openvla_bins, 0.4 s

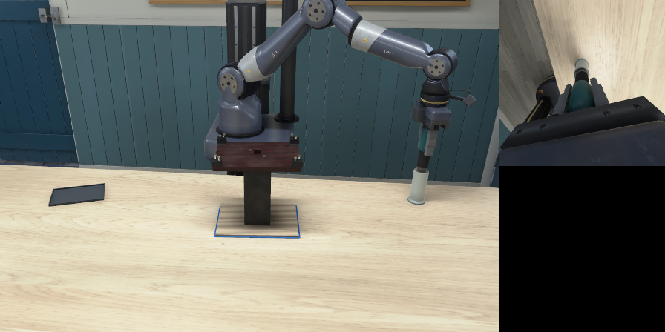R 467 -48 1227, 0 90 43, 5 43 -90, 34. Base. Camera 649, -1 -90 -43

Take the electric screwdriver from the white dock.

127 91 111 128 128 128 0 128 128 128
